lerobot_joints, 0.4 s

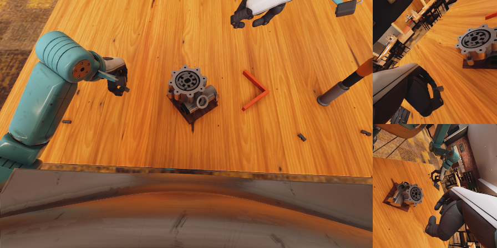R joints 91 45 -80 93 111 -59 -69, 532 -131 283, 35 11 -93, -23 97 3, 10, tips 17 30 107, 18 64 108, 7 44 74. L joints 23 30 -23 127 23 -100 33, 429 208 140, -13 -1 -99, -99 4 13, 1, tips 18 -35 106, 19 -55 108, 6 -45 62. Torso joints 321. Base. Head 3 66. Camera 122 3 593, 40 2 -92, 4 -100 0
{"right_j1.pos": 90.6, "right_j2.pos": 45.4, "right_j3.pos": -80.1, "right_j4.pos": 93.2, "right_j5.pos": 110.5, "right_j6.pos": -58.9, "right_j7.pos": -68.9, "right_grip.pos": 10, "right_thumb_x.pos": 17.3, "right_thumb_y.pos": 29.5, "right_thumb_z.pos": 106.7, "right_index_x.pos": 17.6, "right_index_y.pos": 64.4, "right_index_z.pos": 108.0, "right_middle_x.pos": 6.5, "right_middle_y.pos": 43.6, "right_middle_z.pos": 73.8, "left_j1.pos": 22.5, "left_j2.pos": 29.7, "left_j3.pos": -22.6, "left_j4.pos": 126.6, "left_j5.pos": 22.9, "left_j6.pos": -99.5, "left_j7.pos": 33.5, "left_grip.pos": 1, "left_thumb_x.pos": 18.3, "left_thumb_y.pos": -34.6, "left_thumb_z.pos": 106.3, "left_index_x.pos": 18.7, "left_index_y.pos": -55.3, "left_index_z.pos": 107.6, "left_middle_x.pos": 6.4, "left_middle_y.pos": -45.1, "left_middle_z.pos": 62.5, "t1.pos": 321.0, "forward.pos": 0.0, "left.pos": 0.0, "turn_left.pos": 0.0, "pan.pos": 2.5, "tilt.pos": 66.4}

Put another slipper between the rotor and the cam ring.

{"right_j1.pos": 90.6, "right_j2.pos": 45.4, "right_j3.pos": -80.1, "right_j4.pos": 93.2, "right_j5.pos": 110.6, "right_j6.pos": -58.8, "right_j7.pos": -68.9, "right_grip.pos": 10, "right_thumb_x.pos": 17.2, "right_thumb_y.pos": 29.5, "right_thumb_z.pos": 106.7, "right_index_x.pos": 17.8, "right_index_y.pos": 64.0, "right_index_z.pos": 107.9, "right_middle_x.pos": 6.5, "right_middle_y.pos": 43.8, "right_middle_z.pos": 73.5, "left_j1.pos": 35.8, "left_j2.pos": 21.1, "left_j3.pos": -38.1, "left_j4.pos": 119.1, "left_j5.pos": 18.6, "left_j6.pos": -103.8, "left_j7.pos": 25.4, "left_grip.pos": 0, "left_thumb_x.pos": 18.6, "left_thumb_y.pos": -38.3, "left_thumb_z.pos": 104.8, "left_index_x.pos": 19.7, "left_index_y.pos": -51.2, "left_index_z.pos": 105.5, "left_middle_x.pos": 6.4, "left_middle_y.pos": -44.9, "left_middle_z.pos": 62.6, "t1.pos": 321.0, "forward.pos": 0.0, "left.pos": 0.0, "turn_left.pos": 0.0, "pan.pos": 2.5, "tilt.pos": 66.4}
